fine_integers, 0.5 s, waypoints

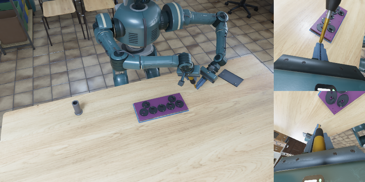R 437 175 225, -17 47 -86, -60 -75 -29, 30. L 405 263 86, 25 -71 -66, -94 -34 0, 2. Base. Camera 1074 -352 1031, -61 20 -77, 31 95 1
43681,17521,22518,-25664,8054,4403,2959,40548,26348,8582,20421,-14310,9237,155,0,0,0

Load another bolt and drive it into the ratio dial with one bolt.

43625,17588,22450,-24278,12384,5365,0,40706,26195,8677,20383,-14286,9291,8,6,1,0
